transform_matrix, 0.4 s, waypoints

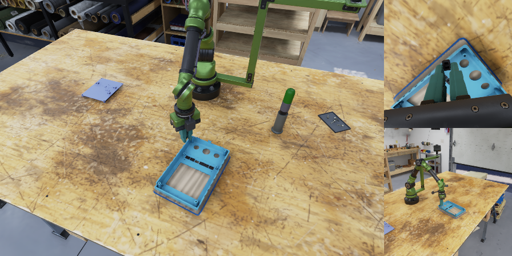R 394 66 839, -1 0 -100, -77 64 0, 12. Camera 924 304 1481, -65 -26 -72, -36 93 -2
matrix: -0.637 -0.771 -0.007 0.394 -0.771 0.637 -0.003 0.066 0.007 0.003 -1.000 0.839; gripper: 0.012

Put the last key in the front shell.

matrix: -0.238 -0.971 0.001 0.436 -0.971 0.238 -0.002 0.123 0.002 -0.001 -1.000 0.829; gripper: 0.009
